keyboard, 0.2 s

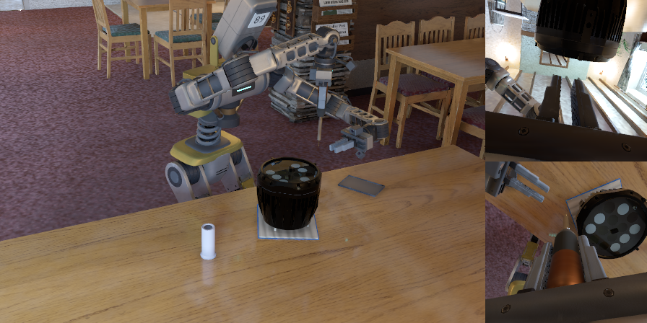R 267 607 1696, 1 100 0, -16 0 -99, 31. L 332 781 1730, -83 13 -55, 55 -4 -84, 14. Base. Camera 991, 1 44 90, 100 -2 0

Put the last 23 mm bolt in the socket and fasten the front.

R> a37 r8 x31 L> d12 r2 w23 k1 e6 l8
